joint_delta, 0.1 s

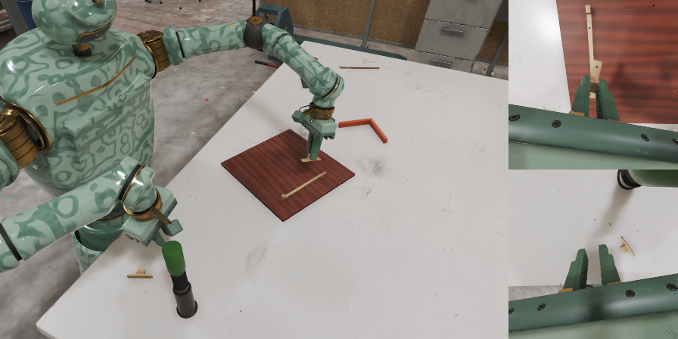R joints 112 56 -97 126 125 -92 97, 429 -184 142, 1 19 -98, 0 -98 -19, 18. L joints 114 41 -112 73 139 -86 99, 618 268 113, 0 -22 -98, -74 66 -14, 11. Torso joints 216. Base. Camera 821 -532 792, -32 66 -68, 90 44 0

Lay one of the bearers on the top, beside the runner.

R512542470506497435493500 L474424469352490473550489 B500500500
